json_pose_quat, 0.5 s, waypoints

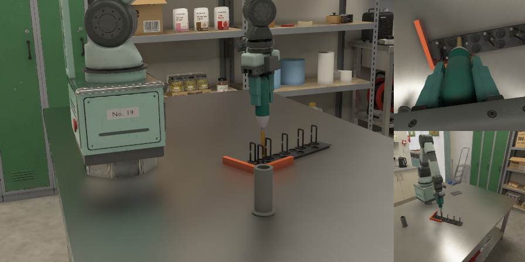R 359 -116 171, 4 2 -100, 92 38 5, 36. Camera -203 -1332 449, 29 92 -26, 95 -31 -3
{"arm": {"position": [0.359, -0.116, 0.171], "rotation": [0.013, 0.557, 0.830, 0.019], "gripper": 0.036}}

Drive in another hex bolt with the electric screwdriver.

{"arm": {"position": [0.360, -0.116, 0.165], "rotation": [0.013, 0.556, 0.831, 0.019], "gripper": 0.026}}
